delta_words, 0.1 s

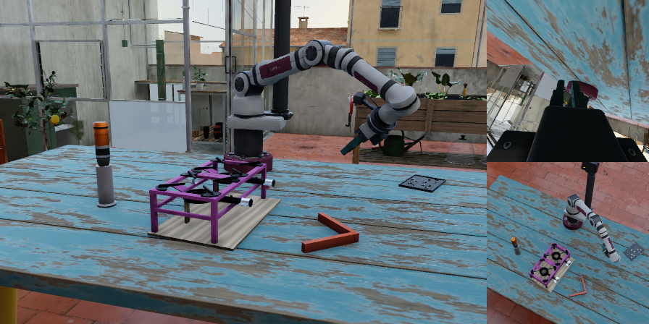R 299 245 1149, -34 63 70, -75 26 -61, 12. Camera 364, 0 24 97, 100 -1 0

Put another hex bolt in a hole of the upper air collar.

R right 48 down 16 away 13 tipaway 3 cw 15 tipleft 1
